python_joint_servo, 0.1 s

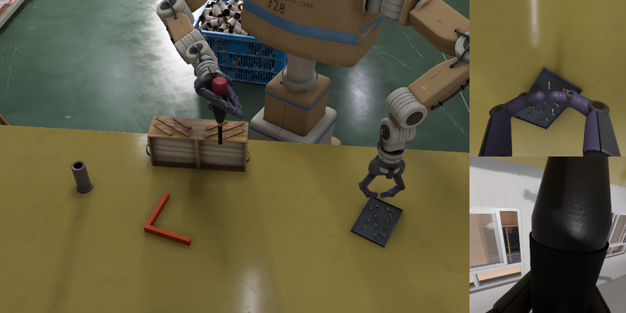R joints 69 8 -73 73 0 -11 -26, 612 105 1117, 64 77 0, -77 64 -1, 0, tips 0 23 143, 0 30 158. L joints 97 61 -125 102 -59 -8 74, 351 443 799, 6 6 -100, -57 82 1, 6, tips 0 12 129, 0 -11 130. Torso joints 495. Base. Camera 1282 576 1781, -60 -39 -70, -56 83 1
right.servo_j([1.205, 0.147, -1.275, 1.268, -0.006, -0.190, -0.457])
right.gripper.move(0.000)
right.move_thumb(0.000, 0.023, 0.143)
right.move_index(0.000, 0.030, 0.158)
left.servo_j([1.688, 1.058, -2.177, 1.775, -1.037, -0.138, 1.294])
left.gripper.move(0.006)
left.move_thumb(0.000, 0.012, 0.129)
left.move_index(0.000, -0.011, 0.130)
torso.move(0.495)
base.move(0.000, 0.000, 0.000)

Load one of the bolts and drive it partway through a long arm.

right.servo_j([1.209, 0.147, -1.273, 1.270, -0.017, -0.199, -0.452])
right.move_thumb(0.001, 0.061, 0.102)
right.move_index(0.000, -0.030, 0.136)
left.servo_j([1.623, 1.065, -2.135, 1.753, -1.019, -0.171, 1.318])
left.gripper.move(0.007)
left.move_index(0.000, -0.012, 0.130)
